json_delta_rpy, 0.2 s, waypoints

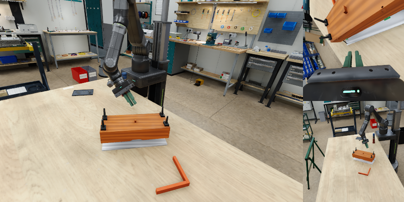R 396 338 135, -22 62 -75, 55 -56 -62, 10. Base. Camera 852 920 552, -63 -61 -48, -72 69 7

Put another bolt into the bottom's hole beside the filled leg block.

{"arm": {"position": {"x": 4.3, "y": -48.2, "z": -6.6}, "rotation": {"roll": -1.5, "pitch": 9.8, "yaw": -15.7}}}
